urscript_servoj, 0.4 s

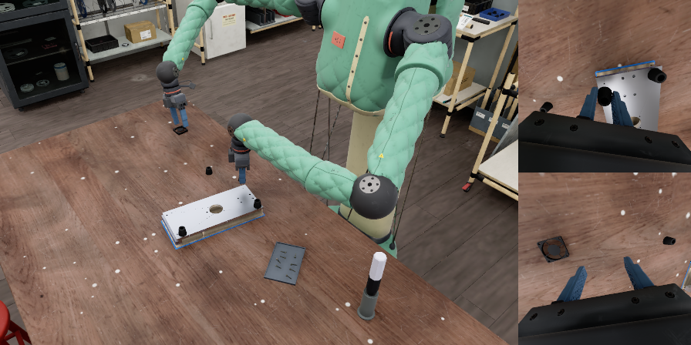R joints 57 83 -83 115 -90 59 26, 569 -479 98, 0 30 -96, -4 95 30, 68. L joints 64 28 -90 115 64 -88 55, 575 -45 92, 0 -1 -100, 55 83 -1, 25. Torso joints 755. Base. Camera 1261 939 1061, -48 -62 -62, -79 61 0
servoj([1.0008, 1.4432, -1.4494, 2.0123, -1.5660, 1.0376, 0.4554]) # right
rq_move(98) # right
servoj([1.1226, 0.4814, -1.5726, 2.0153, 1.1164, -1.5347, 0.9551]) # left
rq_move(197) # left
set_torso([0.755])
set_base([0.000, 0.000, 0.0000])

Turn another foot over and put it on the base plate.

servoj([0.9617, 1.4777, -1.4734, 2.0079, -1.8301, 1.1124, 0.5285]) # right
servoj([1.1227, 0.4752, -1.5828, 2.0107, 1.1079, -1.5393, 0.9418]) # left
rq_move(208) # left
set_base([0.000, 0.000, -0.0005])
